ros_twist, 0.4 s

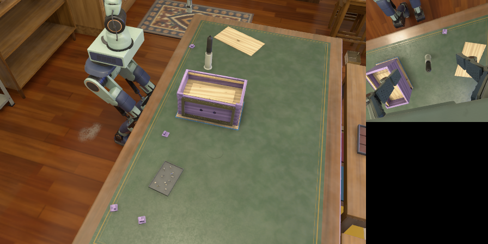R 409 142 1132, 0 0 -100, 0 100 0, 138. Base. Camera 828 -1280 2000, -20 60 -77, 95 31 -1

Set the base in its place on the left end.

twist: {linear: {x: 0.000, y: 0.000, z: 0.000}, angular: {x: 0.00, y: 0.00, z: 0.00}}
gripper: {position: 0.138}
cmd_vel: {linear: {x: -0.017, y: 0.140}, angular: {z: 0.000}}
